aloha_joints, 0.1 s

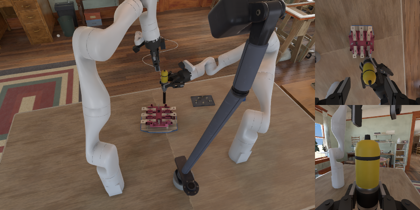R joints -33 65 -56 107 -50 56 137, 420 -25 283, -26 97 0, 97 26 0, 35. L joints 29 18 -11 65 -4 90 -115, 419 18 416, 1 -17 -99, 97 -24 5, 62. Camera -408 223 989, 68 -17 -71, -25 -97 -1
[0.506, 0.323, -0.191, 1.142, -0.063, 1.572, -2.014, 0.73, -0.579, 1.136, -0.984, 1.863, -0.865, 0.977, 2.384, 0.41]

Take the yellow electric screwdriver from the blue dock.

[0.621, 0.410, -0.162, 0.987, 0.011, 1.694, -2.226, 0.73, -0.580, 1.136, -0.985, 1.864, -0.866, 0.976, 2.384, 0.00]
